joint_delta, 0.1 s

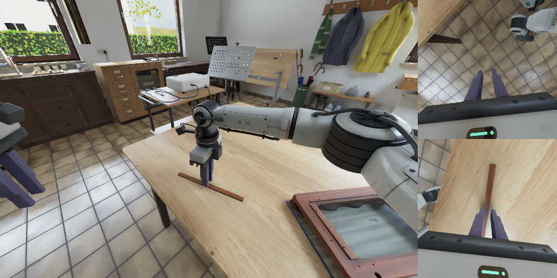R joints 96 4 -100 65 -80 84 -4, 527 7 23, 0 0 -100, 89 -45 0, 19. L joints 97 78 -73 110 100 -112 -40, 370 401 153, 0 0 -100, -97 -26 0, 25. Torso joints 213. Base. Camera 159 0 442, 84 0 -55, 0 -100 0

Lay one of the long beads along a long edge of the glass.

R499501499503499499502515 B500500500
